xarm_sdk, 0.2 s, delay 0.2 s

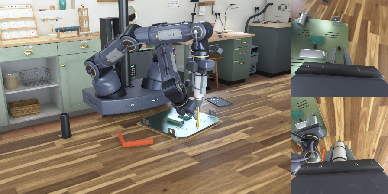R 639 -38 254, -1 0 -100, 100 2 -1, 35. L 489 66 74, -14 66 -74, 98 21 0, 24. Base. Camera 1546 -836 614, -81 50 -31, 53 85 -2
right.set_servo_cartesian([638.7, -37.5, 254.1, -179.6, 0.3, 91.2])
right.set_gripper_position(270)
left.set_servo_cartesian([488.8, 65.6, 73.7, 180.0, -42.3, 101.9])
left.set_gripper_position(187)
base.move(0.0, 0.0, 0.0)

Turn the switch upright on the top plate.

right.set_servo_cartesian([638.4, -37.6, 255.3, -179.7, 0.3, 91.2])
right.set_gripper_position(0)
left.set_servo_cartesian([488.0, 68.1, 56.4, 180.0, -42.3, 101.9])
base.move(0.1, -0.2, 0.0)
